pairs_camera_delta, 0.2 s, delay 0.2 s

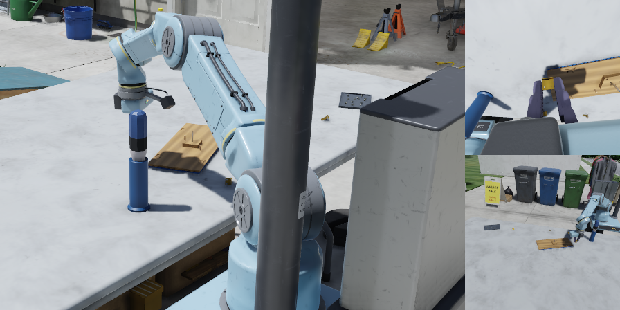R -225 -52 1713, 2 93 36, 23 -35 91, 17. Base. Camera 680, 4 -93 -37

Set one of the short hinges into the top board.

position x=+41 y=-8 z=+39 rotation rx=-0.1 ry=+1.1 rz=-0.5 grip=-6
